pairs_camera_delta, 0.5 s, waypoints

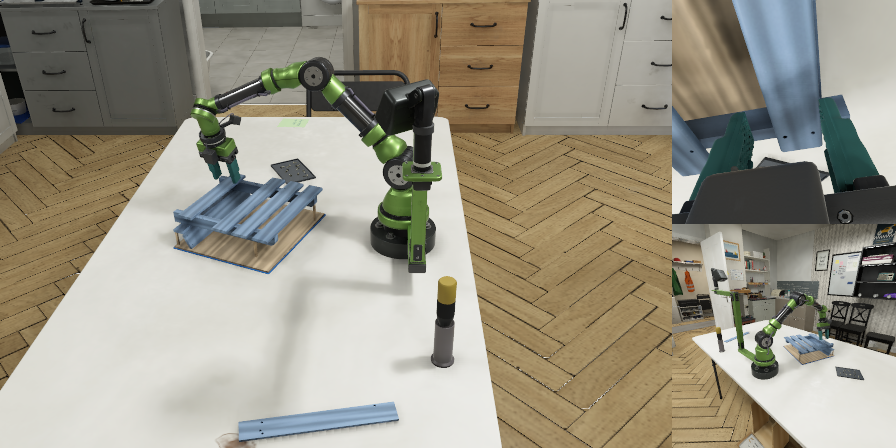R -303 -134 1872, 14 70 70, -90 -21 39, 52. Camera 971, -3 -85 -52

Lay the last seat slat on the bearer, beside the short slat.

position x=+28 y=+19 z=-102 rotation rx=-9.5 ry=-5.0 rz=+1.3 grip=+5
